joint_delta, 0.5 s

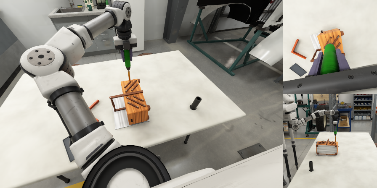R joints -32 112 87 78 69 97 -47, 806 -96 334, 0 0 -100, -2 -100 0, 32. Torso joints 641. Base. Head -16 49. Camera 245 -21 670, 63 -18 -76, -27 -96 0

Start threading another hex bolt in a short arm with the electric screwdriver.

R500499501504500498497490 B500500500 E500500
